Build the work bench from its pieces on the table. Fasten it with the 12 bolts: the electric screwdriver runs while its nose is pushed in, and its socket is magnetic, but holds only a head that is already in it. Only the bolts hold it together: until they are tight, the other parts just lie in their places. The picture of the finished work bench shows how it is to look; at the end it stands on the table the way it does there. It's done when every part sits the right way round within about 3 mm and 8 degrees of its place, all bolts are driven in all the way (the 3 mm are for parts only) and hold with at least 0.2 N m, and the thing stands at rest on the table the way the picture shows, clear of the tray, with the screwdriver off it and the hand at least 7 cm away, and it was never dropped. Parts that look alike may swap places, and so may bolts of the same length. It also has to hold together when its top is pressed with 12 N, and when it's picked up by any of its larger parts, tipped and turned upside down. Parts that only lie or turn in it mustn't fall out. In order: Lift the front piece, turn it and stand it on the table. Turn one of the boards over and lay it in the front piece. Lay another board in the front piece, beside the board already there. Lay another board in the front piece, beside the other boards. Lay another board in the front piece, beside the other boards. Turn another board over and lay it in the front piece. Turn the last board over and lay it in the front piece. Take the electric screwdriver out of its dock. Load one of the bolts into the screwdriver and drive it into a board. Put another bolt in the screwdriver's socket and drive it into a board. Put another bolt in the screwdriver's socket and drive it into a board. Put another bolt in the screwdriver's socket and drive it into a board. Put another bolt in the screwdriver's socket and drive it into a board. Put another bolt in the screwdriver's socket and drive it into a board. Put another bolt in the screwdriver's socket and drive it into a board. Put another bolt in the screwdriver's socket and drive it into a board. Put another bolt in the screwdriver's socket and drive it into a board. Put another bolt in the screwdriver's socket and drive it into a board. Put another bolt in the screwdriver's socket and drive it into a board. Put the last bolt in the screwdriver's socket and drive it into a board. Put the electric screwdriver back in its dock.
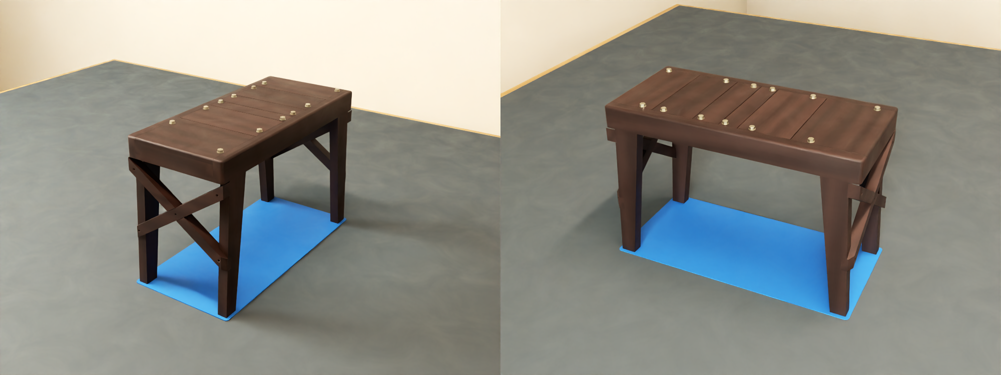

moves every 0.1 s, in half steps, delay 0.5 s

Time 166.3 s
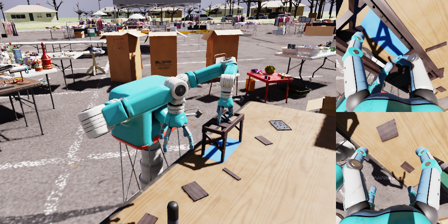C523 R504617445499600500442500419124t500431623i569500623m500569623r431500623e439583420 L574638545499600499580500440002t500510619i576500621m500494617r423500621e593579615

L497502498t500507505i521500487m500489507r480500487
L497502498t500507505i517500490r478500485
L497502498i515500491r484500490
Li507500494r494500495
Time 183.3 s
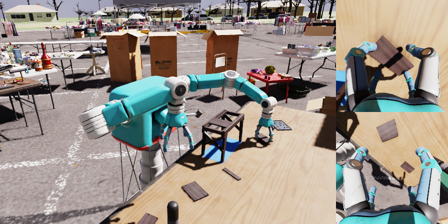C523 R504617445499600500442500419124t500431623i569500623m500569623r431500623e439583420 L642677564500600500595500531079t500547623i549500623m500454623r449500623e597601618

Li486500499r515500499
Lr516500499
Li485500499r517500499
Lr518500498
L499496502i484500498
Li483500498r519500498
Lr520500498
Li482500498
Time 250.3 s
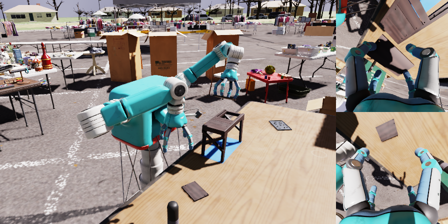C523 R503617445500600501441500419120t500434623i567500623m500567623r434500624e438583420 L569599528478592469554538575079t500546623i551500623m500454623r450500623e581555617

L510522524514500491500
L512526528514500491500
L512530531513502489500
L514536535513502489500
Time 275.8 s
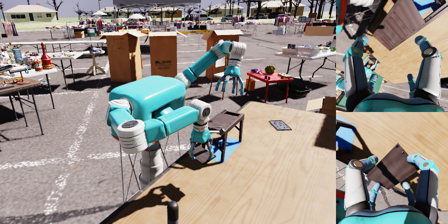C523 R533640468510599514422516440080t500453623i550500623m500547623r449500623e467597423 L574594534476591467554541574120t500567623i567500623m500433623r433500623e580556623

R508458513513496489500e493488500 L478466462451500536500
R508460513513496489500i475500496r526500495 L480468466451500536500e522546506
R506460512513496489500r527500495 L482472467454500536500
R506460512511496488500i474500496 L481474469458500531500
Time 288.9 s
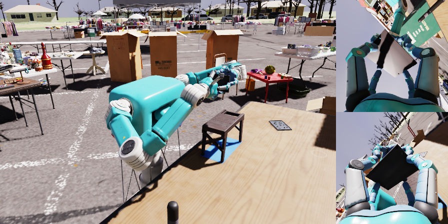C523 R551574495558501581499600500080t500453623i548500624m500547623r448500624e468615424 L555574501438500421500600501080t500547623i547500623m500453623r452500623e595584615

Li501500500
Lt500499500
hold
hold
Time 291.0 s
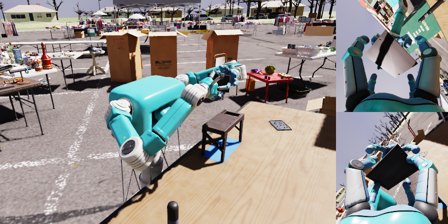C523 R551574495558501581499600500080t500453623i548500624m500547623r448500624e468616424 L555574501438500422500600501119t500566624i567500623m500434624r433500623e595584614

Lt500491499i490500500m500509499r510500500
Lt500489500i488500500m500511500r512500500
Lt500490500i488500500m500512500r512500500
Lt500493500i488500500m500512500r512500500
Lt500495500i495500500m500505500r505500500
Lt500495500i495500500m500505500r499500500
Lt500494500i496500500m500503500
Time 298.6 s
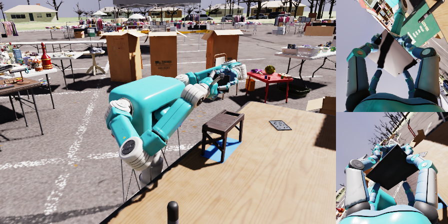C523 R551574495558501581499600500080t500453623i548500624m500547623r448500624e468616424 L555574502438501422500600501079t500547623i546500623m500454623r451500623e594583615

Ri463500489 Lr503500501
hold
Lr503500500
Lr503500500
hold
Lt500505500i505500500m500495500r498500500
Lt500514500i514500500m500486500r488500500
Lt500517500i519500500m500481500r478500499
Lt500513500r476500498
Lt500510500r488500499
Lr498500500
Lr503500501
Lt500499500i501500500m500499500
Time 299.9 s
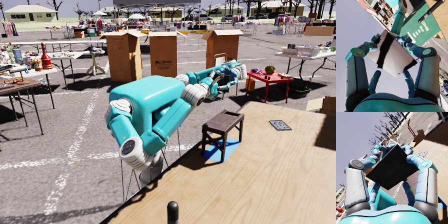C523 R551574495558501581499600500080t500453623i548500624m500547623r448500624e468616424 L555574502438501422500600501096t500555623i554500624m500446624r447500624e594583615

Lr502500500
Lt500499500
hold
hold
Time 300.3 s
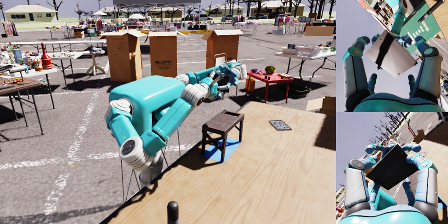C523 R551574495558501581499600500080t500453623i548500624m500547623r448500624e468616424 L555574501437501422500600501120t500568623i566500623m500434623r431500623e594583615

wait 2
Ri463500490
hold
L499498504
L502498507
L502496507
hold
L497496498
Ri463500490 L491496491
L490498490
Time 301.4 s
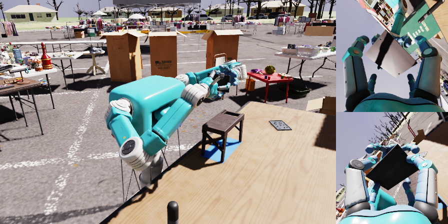C523 R551574495558501581499600500080t500453623i548500624m500547623r448500624e468616424 L556575502437501422500600501120t500567623i567500623m500433623r433500623e594583615

L492498494
Ri464500490 L494496498
hold
hold
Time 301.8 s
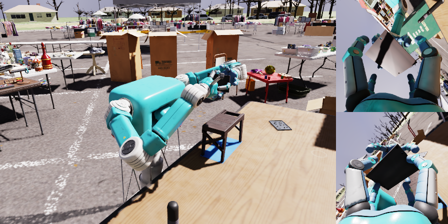C523 R551574495558501581499600500080t500453623i548500624m500547623r448500624e468616424 L555574501437501422500600501120t500567623i567500623m500433623r433500623e595583615

hold
L499496502
Lt500494500i493500500m500507500r507500500
Lt500488500i488500500m500512500r512500500
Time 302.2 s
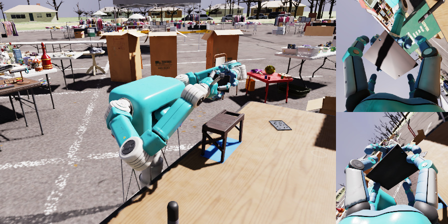C523 R551574495558501581499600500080t500453623i548500624m500547623r448500624e468616424 L554575500437501422500600501120t500567623i567500623m500433623r433500623e595583614

Li488500500m500512500r512500500
Lt500492500i488500500m500512500r512500500
Lt500495500i490500500m500510500r510500500
Lt500496500i501500500m500505500r499500500
Lt500495500m500504500r498500500
Lt500502500i497500500r503500500
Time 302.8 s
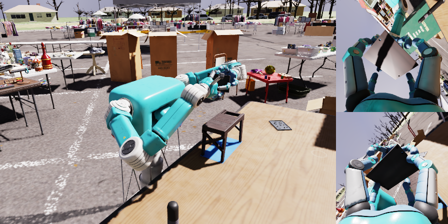C523 R551574495558501581499600500080t500453623i548500624m500547623r449500624e468616424 L555574500437501422500600501100t500557623i557500623m500443623r443500623e595583614

Lt500501500i489500500m500509500r511500500
Lt500496500i482500499m500515498r518500499
Lt500491500i480500499m500517498r521500499
Lm500512498
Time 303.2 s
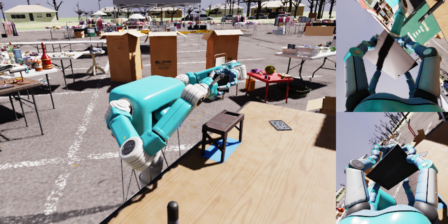C523 R551574495558501581499600500080t500453623i548500624m500547623r448500624e468616424 L555574500437501422500600501086t500551623i554500623m500451623r445500623e595583614

hold
Lt500506500i495500500m500491501r507500500
Lt500503500i494500500m500489501r508500501
Li493500500m500487501r510500501
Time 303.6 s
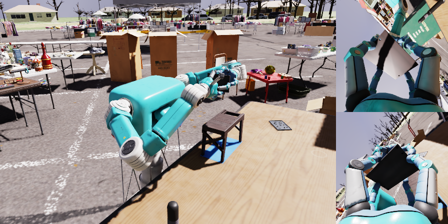C523 R551574495558501581499600500080t500453623i548500624m500547623r448500624e468616424 L555574500437501422500600501072t500548624i552500623m500462622r446500623e595583614

Li491500500m500493500r512500500
Li490500500m500499500r513500500
Li489500500m500502500r514500500
Li488500500r515500500
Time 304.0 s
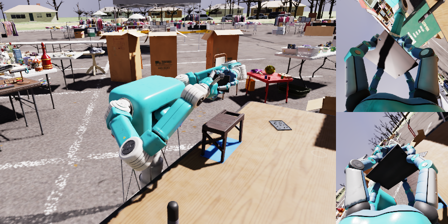C523 R551574495558501581499600500080t500453623i548500624m500547623r448500624e468616424 L555574500437501422500600501077t500548624i552500623m500458623r446500623e595583614

Li487500499r517500499
Li486500499r518500499
Li485500499r519500499
Li484500499r520500499
Li483500499r521500499
Li481500498r522500498
Li480500498r523500498
Li479500498r524500498
Lr525500497
Li477500497r526500497
Li476500497r527500497
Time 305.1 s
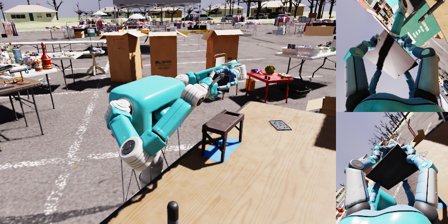C523 R551574495558501581499600500080t500453623i548500624m500547623r448500624e468616424 L555574500438501422500600501080t500547623i552500623m500453623r447500623e595583614

Ri464500490 L498496503i475500497r527500497
hold
Li476500496r526500497
Li475500496
Li474500496
Lr527500496
Ri463500490 Li473500495
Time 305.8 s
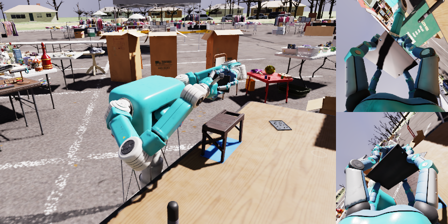C523 R551574495559501581499600500080t500453623i549500623m500547623r449500624e468615423 L555574501438501421500600501081t500547624i551500623m500453623r451500623e595583614

Li472500495r528500496
Rt500490500i472500495m500510500r533500494
Rt500483500i481500501m500518500r524500500 Li471500495
Rt500482500i485500503m500518500r520500502 Li470500494r529500495
Ri488500503r516500502 Lr530500495
Ri491500502r512500501 Li469500494
Rt500498500i494500502r508500501 Li469500494
Ri498500501r504500501 Li468500493r531500494
Ri501500501r500500501 Lr532500494
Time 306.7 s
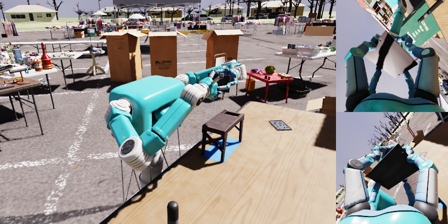C523 R551574495559501581499600500104t500442624i550500624m500559624r451500625e468615423 L555574501438501421500600501081t500547624i550500623m500453623r451500623e594583614

Ri504500500r496500500 Li467500493
Ri508500499r492500499 Li466500492r533500494
Ri511500498r489500497 Lr533500493
Ri514500497r488500497 Li466500492r534500493
Ri515500497r488500497 Li466500492
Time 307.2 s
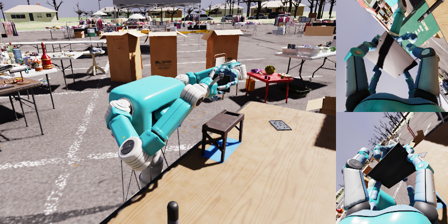C523 R551574495559501581499600500120t500433623i550500627m500566623r452500628e468615423 L555574501438501421500600501081t500547624i550500623m500453623r450500623e594583615

Ri512500497 Li465500491r535500492
Ri505500498r494500498 Lr536500492
Ri501500499 Li464500491
Lr537500491
hold
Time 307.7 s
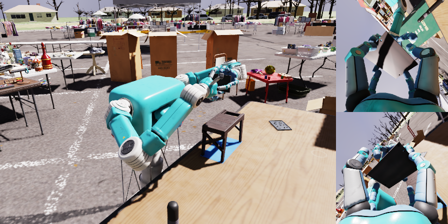C523 R551574495559501581499600500120t500433623i560500625m500566623r441500625e468615424 L555574501438501422500600501081t500547624i550500623m500453623r450500623e595583614

Li463500491
Lr538500490
hold
R497496500 Li462500490r539500490
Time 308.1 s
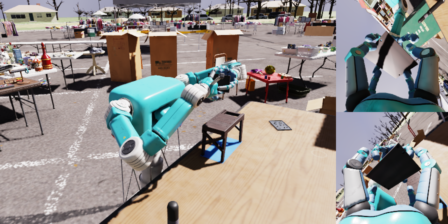C523 R551574495558501581499600500120t500433623i567500623m500566623r433500623e468616424 L555574501437501422500600501081t500547624i550500623m500453623r450500623e595583614

R495496496 L501498506
R491496491 L503498510i461500490
R486496485 L507496515498500499500
R480498480499500502500 L510496520500500497500r540500490
R473500473493500507500 L514498522500500493500i460500490
R470502466485500511500 L512500524501502488500r540500490
R470508466474500518500 L509502519502502484500i460500489r540500489
R469514468465500524500 L507504515502502480500
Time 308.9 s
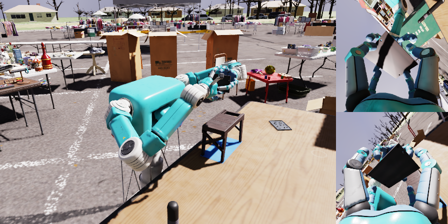C523 R550574494558501581499600500120t500433623i567500623m500566623r433500623e467616423 L556575502437501422501600501081t500547624i550500623m500453623r450500623e595584616

R468518469458500531500 L505502514504502478500
R467522471451500536500 L506504512504502478500
R466524468450500538500 L505504511502502477500
R465526467450500538500 L505504511502504477500
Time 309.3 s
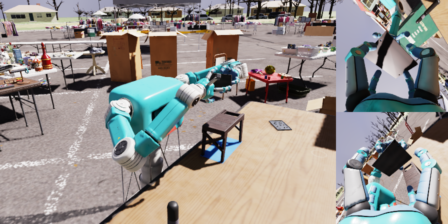C523 R545575487558511581493599492120t500433623i567500623m500566623r433500623e460612420 L558575506437505422507600501080t500547624i550500623m500453623r450500623e593582620

R463530466450500538500 L503504512502504477500
R461532465449500537500 L503504512502504477500
R461538462450500535500 L503504512503504475500
R456542458453500535500 L503504512503506475500
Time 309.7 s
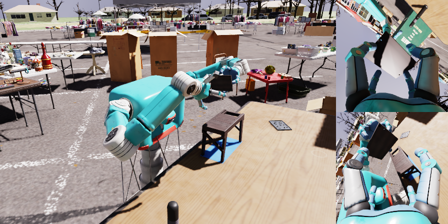C523 R538581480551549571471587460120t500433623i567500623m500566623r433500623e457596420 L560577509438518424523597504080t500547624i550500623m500453623r450500623e592577622

R452546458458500531500 L503504512504506478500
R450546456462500529500e482480501 L505506511504506478500
R448546452467500525500e466478500 L505506511502508477500
R448546452473500520500e451476499 L503506512502508477500
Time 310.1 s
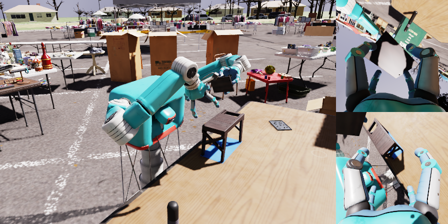C523 R530590471532583545451556433120t500433623i567500623m500566623r433500623e458585422 L561579511440530426540592504080t500547624i550500623m500453623r450500623e590574623

R448548452479500515500 L502506514502508477500
R448546452485500511500 L504504515502508477500
R456540458490500507500 L505504514502510477500
R465530467494500505500 L505506511502510477500
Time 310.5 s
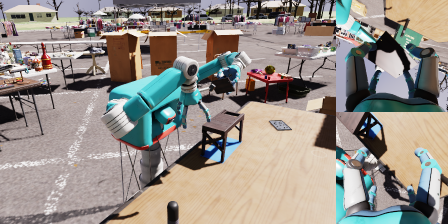C523 R519601460511598517442520421120t500433623i567500623m500566623r433500623e454580423 L563582514443542430555583504080t500547624i550500623m500453623r450500623e589571623

R474520478 L505508511504512478500
R485512487 L505506514504512478500
R492504494 L505506514502512477500
L507508515502512477500
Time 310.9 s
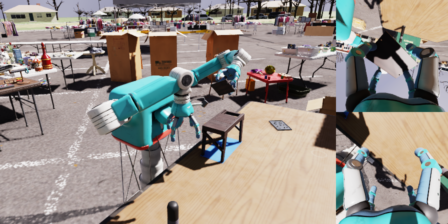C523 R508612449501600503441503419120t500433623i567500623m500566623r433500623e443581421 L564584517447553434569572502080t500547624i550500623m500453623r450500623e588569623

L507508515504514478500
L505508514504516478500
L505508514502516480500
L505506516502516480500
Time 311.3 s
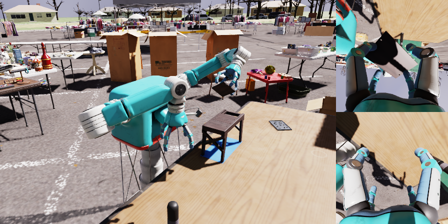C523 R504617445500600501441500419120t500433623i567500623m500566623r433500623e438583420 L565586519451563440580559497080t500547624i550500623m500453623r450500623e587568622

L505508516504516478500
L505508516504518478500
L505510516504520478500
L507510515504520478500
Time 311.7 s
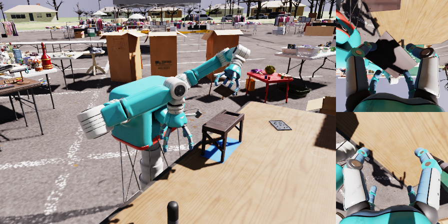C523 R503617445500600501441500419120t500433623i567500623m500566623r433500623e438583420 L567589522456572447588545488080t500547624i550500623m500453623r450500623e587567621

L505510516502520480500
L505508516502522480500
L509510519504522478500
L507512517505524479500
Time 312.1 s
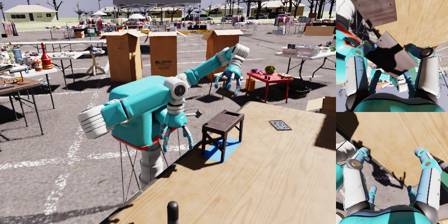C523 R503617445500600501441500419120t500433623i567500623m500566623r433500623e438583420 L569592526462580454592531478080t500547624i550500623m500453623r450500623e587566621

L507512517504526481500
L509512519504526481500e497496500
Re499492502 L509512521504528481500
L509514521504530481500
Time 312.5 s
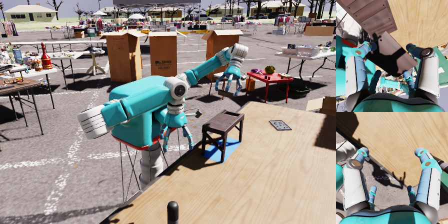C523 R503617445500600501441500419120t500433623i567500623m500566623r433500623e438583420 L571595529468587462591517463080t500547624i550500623m500453623r450500623e587566620

L510516524506532482500
L511518525507534480500
L512518524506536482500
L513520527506538482500
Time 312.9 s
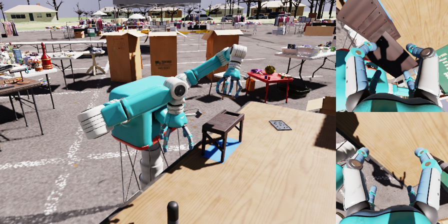C523 R503617445500600501441500419120t500433623i567500623m500566623r433500623e438582420 L573599533475592470584505447080t500547624i550500623m500453623r450500623e586565620

L513522529506542482500
L514522532506546482500
L515524533507550483500
L517526535506554485500
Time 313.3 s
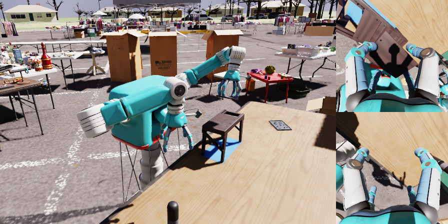C523 R503617445500600501441500419120t500433623i567500623m500566623r433500623e438582421 L576603538483596480569497427080t500547624i550500623m500453623r450500623e587566621

L517528537507556488500
L518528540505558489500
L518530540504558491500
L519532539506558492500e496514529
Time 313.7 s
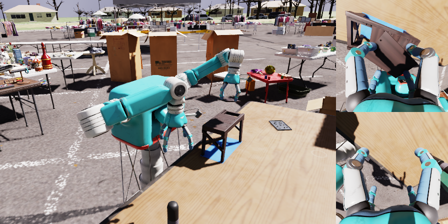C523 R503617445500600501441500419120t500433623i567500623m500566623r433500623e438582421 L579609545490599489540493409080t500547624i550500623m500453623r450500623e588569623

L522532538505558494500
L520530537502558497500
L517530535502550497500
L512530528501540498500
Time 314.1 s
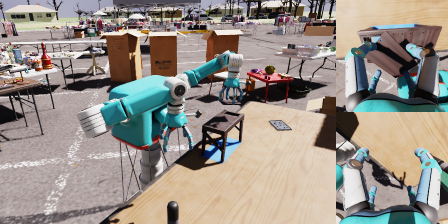C523 R503617445500600501441500419120t500433623i567500623m500566623r433500623e438582421 L583616553496600496498496400080t500547624i550500623m500453623r450500623e588573628

L509528519500530500500
L506522512500518500500
L502514507501508498500
L498508503
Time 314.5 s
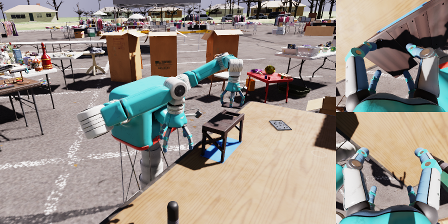C523 R503617445500600501441500419120t500433623i567500623m500566623r433500623e438582421 L588623562499600500457499410080t500547624i550500623m500453623r450500623e587577635

L497502500
hold
hold
hold
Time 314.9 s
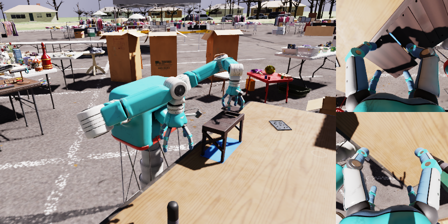C523 R503617445500600501441500419120t500433623i567500623m500566623r433500623e438582421 L590630565500600500440500420080t500547624i550500623m500453623r450500623e587579638

hold
hold
hold
hold
hold
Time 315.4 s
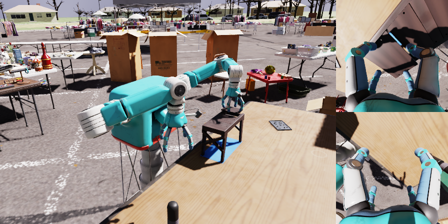C523 R503617445500600501441500419120t500433623i567500623m500566623r433500623e438582421 L590631565500600500440501420080t500547624i550500623m500453623r450500623e587579638

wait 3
L499498502498500499500
L499504502497500498500
L499510502495500496500
L499514502494500495500
L499514502494500495500
L499510502495500496500
L499506502
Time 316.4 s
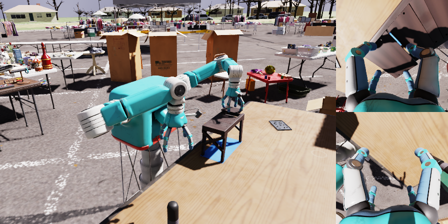C523 R503617445500600501441500419120t500433623i567500623m500566623r433500623e438582421 L590631565501600499440500420080t500547624i550500623m500453623r450500623e587580638

L498502503
L496498505
L496498502500500503500
L496498502504500505500r540500489
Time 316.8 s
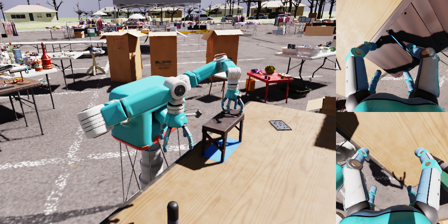C523 R503617445500600501441500419120t500433623i567500623m500566623r433500623e438582421 L590635565504600495440499420080t500547624i550500623m500453623r450500623e586581640

L497500500504500505500
L497500500504500505500i459500489
L498498499
L498498499502500501500
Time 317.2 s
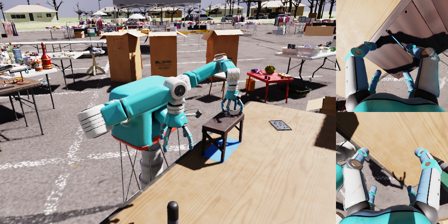C523 R503617445500600501441500419120t500433623i567500623m500566623r433500623e438582421 L590636566504600495440498420080t500547624i550500623m500453623r451500623e586581641

hold
L500500500t500507500i506500502m500493500r501500501
Lt500514500i536500508m500485500r466500508
Li541500507r460500507
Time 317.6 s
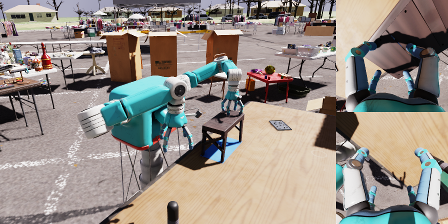C523 R503617445500600501441500419120t500433623i567500623m500566623r433500623e438582421 L590636565500600497440498420080t500547624i550500623m500453623r451500624e587582639

Li532500501r466500501
Lr475500499
hold
Lr488500499
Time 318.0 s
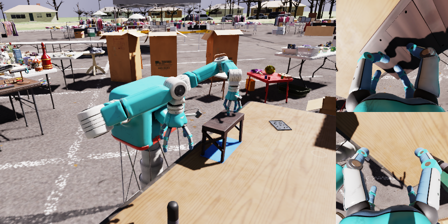C523 R503617445500600501441500419120t500433623i567500623m500566623r433500623e438582421 L590637565500600498440498420092t500553624i530500622m500447624r472500622e587582639

Lr497500500
Lr502500500
hold
Lr503500500
